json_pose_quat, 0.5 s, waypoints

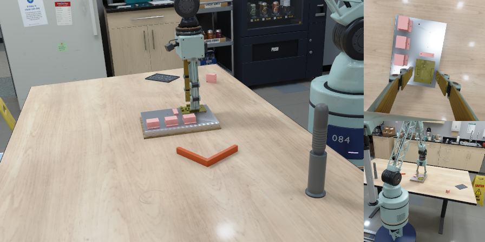R 239 -527 70, 0 -1 -100, -81 -59 0, 83. Base. Camera 1488 56 550, -83 -42 -38, -43 90 -6
{"arm": {"position": [0.239, -0.527, 0.070], "rotation": [0.002, 0.891, -0.454, 0.003], "gripper": 0.083}, "base": [0.000, 0.000, 0.000]}

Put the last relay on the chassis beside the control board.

{"arm": {"position": [0.197, -0.526, 0.104], "rotation": [0.015, 0.948, -0.319, -0.010], "gripper": 0.079}}
